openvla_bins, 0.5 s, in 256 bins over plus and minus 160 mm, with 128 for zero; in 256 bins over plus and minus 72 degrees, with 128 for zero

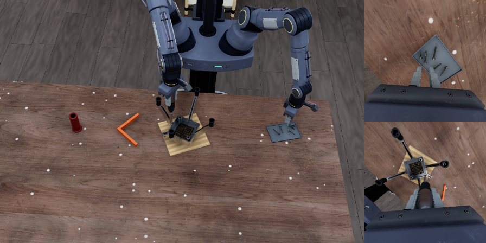R -47 -90 1770, -2 59 81, -59 64 -49, 31. L 507 -11 2010, -5 58 81, -56 65 -50, 19. Base. Camera 1661, 2 -59 -81

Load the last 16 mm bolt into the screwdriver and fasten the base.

126 151 161 128 128 128 0 128 138 142 128 129 127 43 128 128 128
